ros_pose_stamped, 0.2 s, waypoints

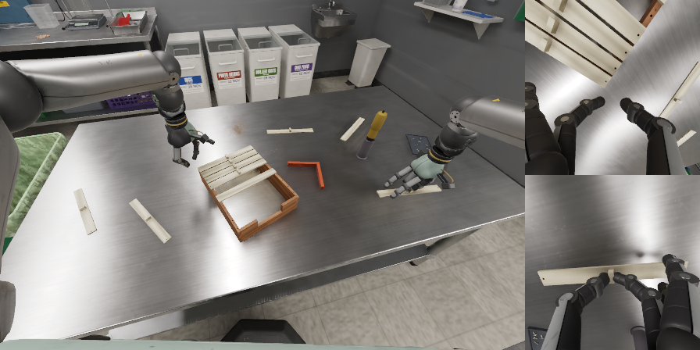R 593 -518 59, 0 0 -100, -13 99 0, 2, tips 0 -13 144, 23 78 145, 0 8 146, -23 77 145. L 644 262 134, -1 1 -100, -91 42 1, 22, tips 0 20 145, 23 -102 129, 0 -19 146, -23 -102 130. Base. Camera 135 0 637, 66 1 -75, 2 -100 0
right_pose: {position: {x: 0.5930, y: -0.5180, z: 0.0588}, orientation: {x: -0.066, y: 0.998, z: -0.001, w: 0.001}}
right_gripper: {position: 0.0023}
right_thumb: {thumb_x: 0.0000, thumb_y: -0.0125, thumb_z: 0.1443}
right_index: {index_x: 0.0230, index_y: 0.0783, index_z: 0.1453}
right_middle: {middle_x: 0.0000, middle_y: 0.0075, middle_z: 0.1459}
right_ring: {ring_x: -0.0230, ring_y: 0.0772, ring_z: 0.1452}
left_pose: {position: {x: 0.6441, y: 0.2619, z: 0.1341}, orientation: {x: 0.537, y: -0.844, z: -0.006, w: 0.002}}
left_gripper: {position: 0.0216}
left_thumb: {thumb_x: 0.0000, thumb_y: 0.0205, thumb_z: 0.1449}
left_index: {index_x: 0.0230, index_y: -0.1024, index_z: 0.1291}
left_middle: {middle_x: 0.0000, middle_y: -0.0188, middle_z: 0.1464}
left_ring: {ring_x: -0.0230, ring_y: -0.1023, ring_z: 0.1295}
base: {forward: 0.0000, left: 0.0000, turn_left: 0.000}

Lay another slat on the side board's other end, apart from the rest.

right_pose: {position: {x: 0.5827, y: -0.4697, z: 0.0734}, orientation: {x: -0.235, y: 0.972, z: 0.000, w: 0.000}}
right_gripper: {position: 0.0000}
right_thumb: {thumb_x: 0.0000, thumb_y: -0.0007, thumb_z: 0.1390}
right_index: {index_x: 0.0230, index_y: 0.0782, index_z: 0.1454}
right_middle: {middle_x: 0.0000, middle_y: -0.0091, middle_z: 0.1370}
right_ring: {ring_x: -0.0230, ring_y: 0.0779, ring_z: 0.1451}
left_pose: {position: {x: 0.6444, y: 0.2620, z: 0.1338}, orientation: {x: 0.537, y: -0.844, z: -0.005, w: 0.002}}
left_gripper: {position: 0.0214}
left_thumb: {thumb_x: 0.0000, thumb_y: 0.0197, thumb_z: 0.1450}
left_index: {index_x: 0.0230, index_y: -0.1024, index_z: 0.1290}
left_middle: {middle_x: 0.0000, middle_y: -0.0186, middle_z: 0.1464}
left_ring: {ring_x: -0.0230, ring_y: -0.1023, ring_z: 0.1298}
